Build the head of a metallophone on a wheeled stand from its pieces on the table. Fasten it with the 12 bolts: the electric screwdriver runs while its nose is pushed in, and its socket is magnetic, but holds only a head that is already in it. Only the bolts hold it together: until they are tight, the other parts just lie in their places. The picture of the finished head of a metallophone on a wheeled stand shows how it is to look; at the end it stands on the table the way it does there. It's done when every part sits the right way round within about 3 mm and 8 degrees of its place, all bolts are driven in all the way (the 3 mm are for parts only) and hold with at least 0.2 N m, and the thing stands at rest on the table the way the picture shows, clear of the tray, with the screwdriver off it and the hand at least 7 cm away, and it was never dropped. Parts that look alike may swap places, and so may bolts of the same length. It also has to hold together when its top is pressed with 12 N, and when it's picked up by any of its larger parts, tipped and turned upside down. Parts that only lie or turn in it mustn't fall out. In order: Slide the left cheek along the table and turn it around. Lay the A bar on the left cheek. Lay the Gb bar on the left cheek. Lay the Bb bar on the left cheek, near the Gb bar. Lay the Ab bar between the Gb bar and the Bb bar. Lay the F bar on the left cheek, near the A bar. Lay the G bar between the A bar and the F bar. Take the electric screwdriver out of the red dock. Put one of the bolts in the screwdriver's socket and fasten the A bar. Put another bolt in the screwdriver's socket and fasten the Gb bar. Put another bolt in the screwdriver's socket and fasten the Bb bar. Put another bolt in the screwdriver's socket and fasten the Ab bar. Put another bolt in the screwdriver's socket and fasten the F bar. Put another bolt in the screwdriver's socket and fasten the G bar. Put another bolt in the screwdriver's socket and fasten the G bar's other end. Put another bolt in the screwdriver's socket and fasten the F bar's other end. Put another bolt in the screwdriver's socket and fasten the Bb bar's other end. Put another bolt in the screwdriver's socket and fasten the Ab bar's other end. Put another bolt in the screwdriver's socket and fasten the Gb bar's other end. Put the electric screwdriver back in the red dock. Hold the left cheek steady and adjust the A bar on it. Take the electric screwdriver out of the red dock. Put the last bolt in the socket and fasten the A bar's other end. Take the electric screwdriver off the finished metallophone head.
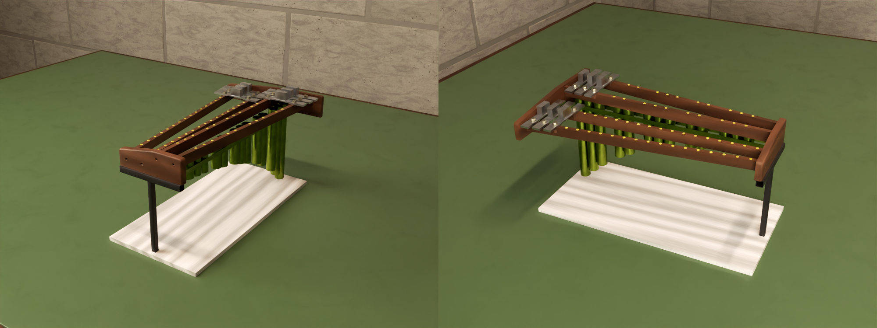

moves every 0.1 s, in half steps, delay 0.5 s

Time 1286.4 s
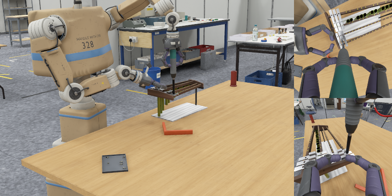C516 R524613708585541533537499407010t500487630i500513631e418603654 L535589708500600501586499550024t500522629i500481629e513500756

L499516502
hold
L496516502
hold
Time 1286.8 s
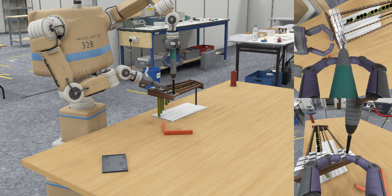C516 R524613708585541533537499407010t500487630i500513631e418603654 L535589708501600501586499550024t500522629i500481629e513500756

hold
L498518503
hold
hold
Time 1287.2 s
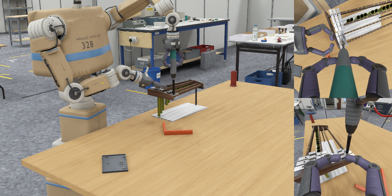C516 R524613708585541533537499407010t500487630i500513631e418603654 L535589708500600501586499551024t500522629i500481629e513501756

L499516502
hold
hold
L496518502
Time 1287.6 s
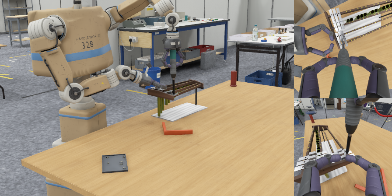C516 R524613708585541533537499407010t500487630i500513631e418603654 L535589708501600501586499550024t500522629i500481629e513501756

hold
hold
hold
L498516503
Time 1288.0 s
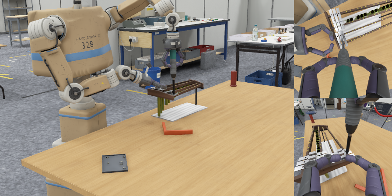C516 R524613708585541533537499407010t500487630i500513631e418603654 L535589708500600501586499550024t500522629i500481629e513501755

hold
hold
hold
L498518503
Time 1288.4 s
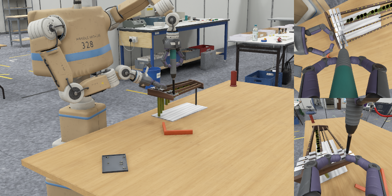C516 R524613708585541533537499407010t500487630i500513631e418603654 L535589708501600501586499550024t500522629i500481629e513501756

hold
hold
hold
hold
hold
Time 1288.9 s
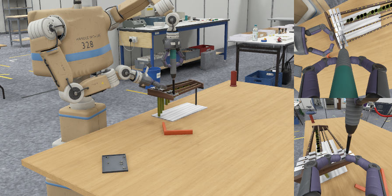C516 R524613708585541533537499407010t500487630i500513631e418603654 L535589708501600501586499550024t500522629i500481629e513501756

hold
hold
hold
hold
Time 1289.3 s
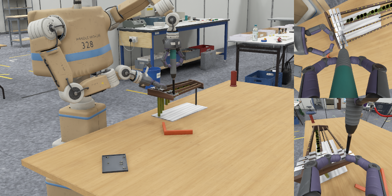C516 R524613708585541533537499407010t500487630i500513631e418603654 L535589708501600501586499550024t500522629i500481629e513501756

hold
hold
hold
hold
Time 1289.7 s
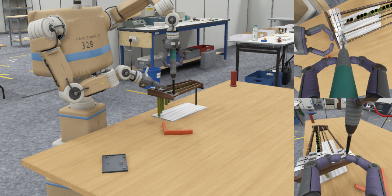C516 R524613708585541533537499407010t500487630i500513631e418603654 L535589708501600501586499550024t500522629i500481629e513501756

hold
Le547600508
hold
L500516510
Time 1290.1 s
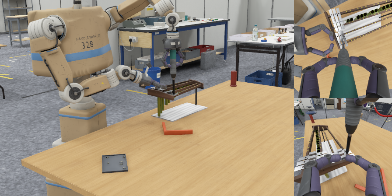C516 R524613708585541533537499407010t500487630i500513631e418603654 L535589708501600501586499550024t500522629i500481629e513501756

L498516506
hold
hold
hold
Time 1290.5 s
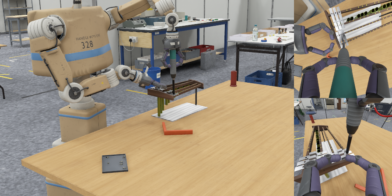C516 R524613708585541533537499407010t500487630i500513631e418603654 L535589707501600500587499550024t500522629i500481629e518510757

hold
hold
hold
L496518505t500491496i500514494
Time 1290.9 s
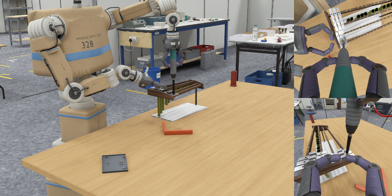C516 R524613708585541533537499407010t500487630i500513631e418603654 L535589707501600500586499550024t500522629i500481629e518512757

Lt500498499i500504499
Lt500502500i500499500
Lt500504500i500497500
Lt500505501i500496500
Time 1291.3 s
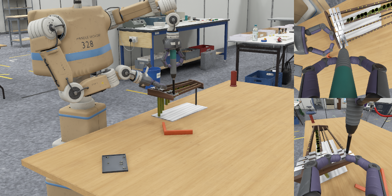C516 R524613708585541533537499407010t500487630i500513631e418603654 L535589707501600500586499550024t500522629i500481629e518512757

Li500497500
Lt500501500
Li500497501
Lt500499500
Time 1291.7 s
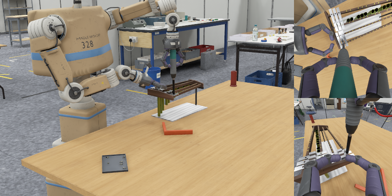C516 R524613708585541533537499407010t500487630i500513631e418603654 L535589708501600500586499550028t500524629i500479629e518512757

Lt500500501i500498501
hold
hold
L499518502
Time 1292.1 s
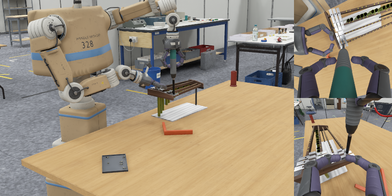C516 R524613708585541533537499407010t500487630i500513631e418603654 L535589708501600500586499550034t500527629i500476629e518512757

L500518497
L500518497
L498518499e498504493
Lt500494500i500504500
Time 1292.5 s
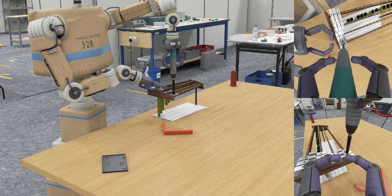C516 R524613708585541533537499407010t500487630i500513631e418603654 L535589708501600500586499550035t500527630i500475630e518512757

hold
Li500504500
Lt500502500i500504501
Li500504501
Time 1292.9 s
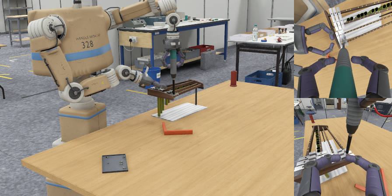C516 R524613708585541533537499407010t500487630i500513631e418603654 L535589707501600500587499550035t500527630i500475630e518511756

Li500505500
Lt500496498i500505497
Lt500491496i500512493
Lt500486493i500519488
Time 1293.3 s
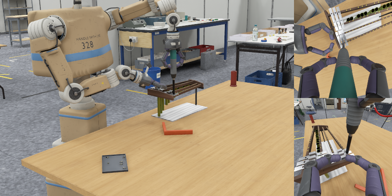C516 R524613708585541533537499407010t500487630i500513631e418603654 L535589707501600501586499550028t500524630i500479631e517511756

hold
Lt500486494i500520489
hold
hold
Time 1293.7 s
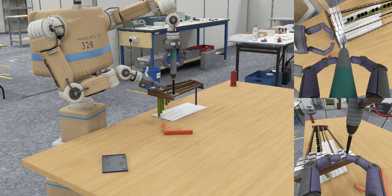C516 R524613708585541533537499407010t500487630i500513631e418603654 L535589707500600501586499550025t500523629i500481630e517511756

Li500521488
hold
hold
hold
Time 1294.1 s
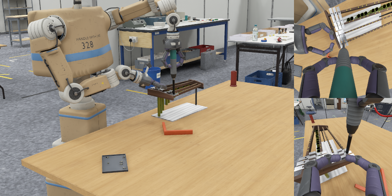C516 R524613708585541533537499407010t500487630i500513631e418603654 L535589707501600501586499550024t500522630i500481630e517511756

hold
hold
hold
hold
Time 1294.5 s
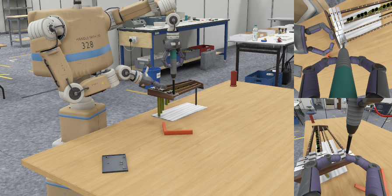C516 R524613708585541533537499407010t500487630i500513631e418603654 L535589707501600501586499550024t500522630i500481630e517511756

hold
hold
hold
L498512503
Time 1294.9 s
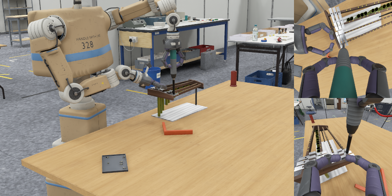C516 R524613708585541533537499407010t500487630i500513631e418603654 L535589707501600501586499550024t500522630i500481630e517511756

L498502503
L498496506e499492504
L498496509
L500498513499500502500t500487493e500490513
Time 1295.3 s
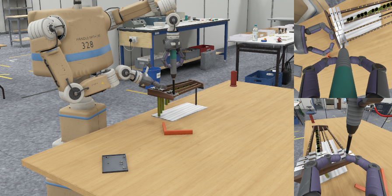C516 R524613708585541533537499407010t500487630i500513631e418603654 L535589707501600501586499550024t500522630i500481630e517511756

L507500518492498507500
L514500524487498513500e507496536
L521504529484500518500e510498543
L525506530482500519500
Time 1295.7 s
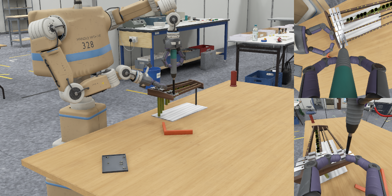C516 R524613708585541533537500407010t500487630i500513631e418603654 L535588707500600500587499550024t500521630i500481631e517509757

L527508531481500521500
L524512531481500521500
L518512526484500518500
L514508521489500511500
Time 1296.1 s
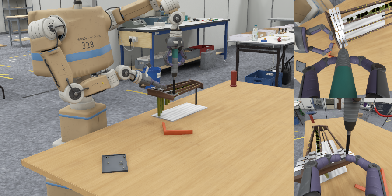C516 R524613708585541533537499407010t500487630i500513631e418603654 L538588711492599491586511550024t500521630i500481631e519508765

L506502512496500505500
L499494507
L499484504503500500500
L501474506
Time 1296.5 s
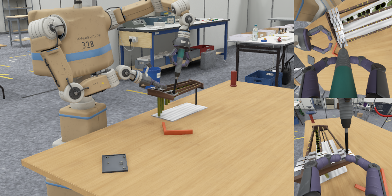C516 R524613708585541533537499407010t500487630i500513631e418603654 L543590716478595477583531547024t500521630i500481631e521512774

L504464505
L504464505
hold
L497492500
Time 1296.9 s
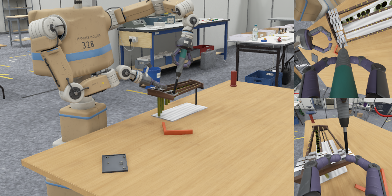C516 R524613708585541533537499407010t500487630i500513631e418603654 L545589718475593474582534546023t500521630i500481631e522513775

L497496500
hold
hold
hold
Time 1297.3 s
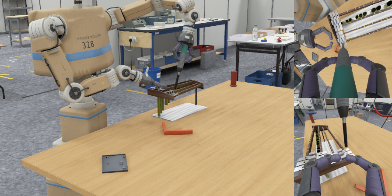C516 R524613708585541533537499407010t500487630i500513631e417603654 L546584719475594475582534546023t500521630i500481631e520509774

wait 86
R494492488486492495500 L479484504508496493500e493484509
R486486472467478487500 L457470513518490486500
R476488453449466478500 L438456518526484480500e474442523
R471492437438456472500 L430448522530482475500e464424507
R466496426430452469500 L434452520528482476500e461428492
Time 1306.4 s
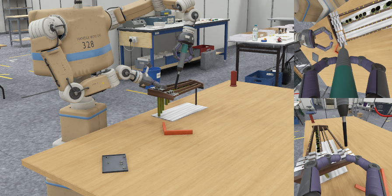C516 R524613708585541533537499407010t500487630i500513631e417603654 L546584719476594475582534546023t500521630i500481631e520509773

R466500420427448466500 L445462518525486481500e462442481
R468500420427446466500 L465476513516490489500
R468498420426446468500 L484488505507496498500
R467496421427446466500e496432394 L496494502
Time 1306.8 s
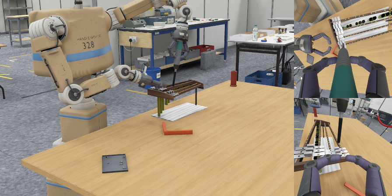C516 R521612701583541537550470419010t500487630i500513631e418602638 L538578722488598486581517557023t500521630i500481631e515498779

R467496421429446468500 Lt500487492
R466496420429446468500
R464494422432446470500
R464494419432444470500
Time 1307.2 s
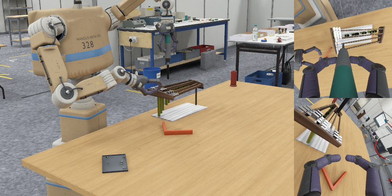C516 R515612685579543545558425468010t500487630i500513631e417594614 L529572726501600500576499565023t500521630i500481631e510490777

R466496420434444471500
R469496423435444473500
R469496423437444474500
R468496424438442475500
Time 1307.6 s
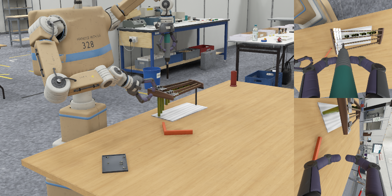C516 R508612669572549549538413531010t500487630i500513631e414580596 L529572726500600501576499565023t500521630i500481631e510490777

R466496426440442476500
R468494424442442477500
R469496423442442480500
R468496424445442483500
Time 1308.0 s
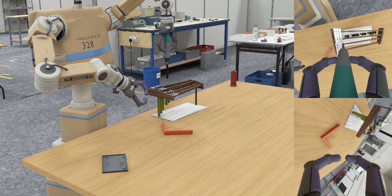C516 R501611652563559551499435576010t500487630i500513631e409567586 L529572726500600501576499565023t500521630i500481631e510490777

R468494424447442484500
R469494423448440485500
R470496424450440489500
R471498427453442492500
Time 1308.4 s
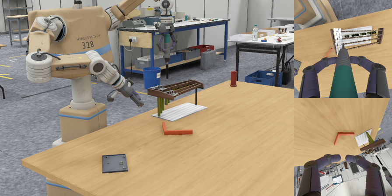C516 R494611635554570547456476586010t500487630i500513631e405556581 L529572725500600501576499565023t500521630i500481631e510490777

R466500426455442493500
R465498425458442495500
R466496423458442498500
R468504427460440499500
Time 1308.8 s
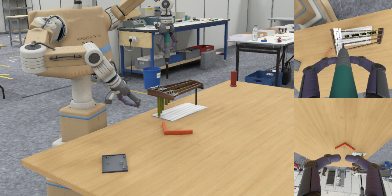C516 R486611616543582539419515557010t500487630i500513631e403549579 L529572725500600501576499565023t500521630i500481631e510490777

R471520437463444502500e520480500
R478544453466444504500e530484503
R488564470468444506500
R496576489471446508500
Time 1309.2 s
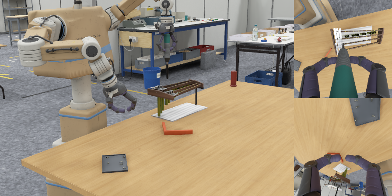C516 R480612601534589530406530518010t500487630i500513631e403543578 L529572725500600501576499565023t500521630i500481631e510490777

R499580502473446509500
R501578506476448512500
R501578506480450512500
R501574506483454512500
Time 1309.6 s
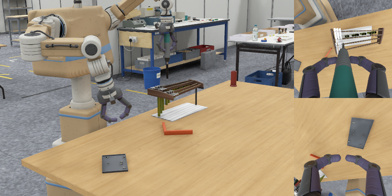C516 R475619589522596518408527471010t500487630i500513631e408541578 L529571725500600501576499565023t500521630i500481631e510490777

R502566504487460510500
R500554503491468508500
R500542503494480505500
R498526503496490502500
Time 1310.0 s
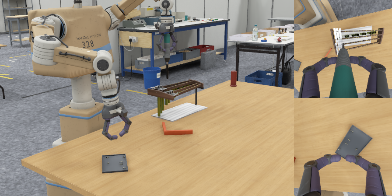C516 R474636588510599508426512434010t500487630i500513631e419547582 L529572725500600501576499565023t500521630i500481631e510490777

R499510502
hold
hold
R498496503
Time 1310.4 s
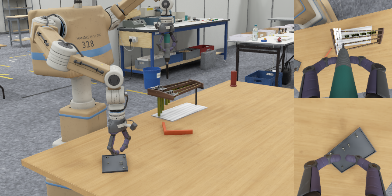C516 R474650588501600502446502416010t500487630i500513631e428553588 L529572725500600501576499565023t500521630i500481631e510490777

hold
hold
hold
hold
hold
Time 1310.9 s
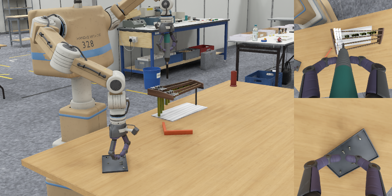C516 R474653588500600500448501414010t500487630i500513631e429554589 L529572725500600501576499565023t500521630i500481631e510490777

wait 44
R499498502498498499500
R498502499495488491500
R497508498490476480500
R496510499488470473500
R497510500488470473500
R497512500492478481500
R500516500
R499510502
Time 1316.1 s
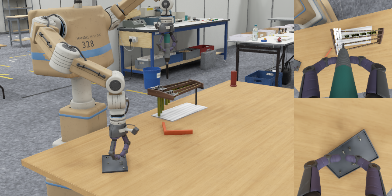C516 R475654587505600498453501412010t500487630i500513631e424554586 L529572725500600501576499565023t500521630i500481631e510490777

Rt500504501i500495500
R498500503498500499500t500504501
Rt500504501
Rt500503501i500496501
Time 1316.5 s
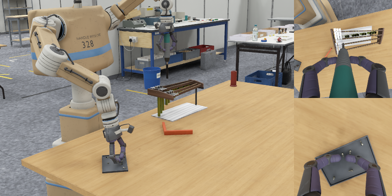C516 R475657587521598494470500405010t500487630i500513631e417555584 L528571725500600501576499565023t500521630i500481631e510490777

Rt500503501i500496501
Rt500503501i500496501
Rt500500499i500498499
Rt500502498i500494497
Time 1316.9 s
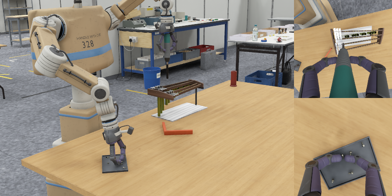C516 R475658587522597493470500404002t500491629i500509630e417556584 L529572726500600501576499565023t500521630i500481631e510490777

Rt500504496i500491494
Rt500505497
Ri500491495
hold
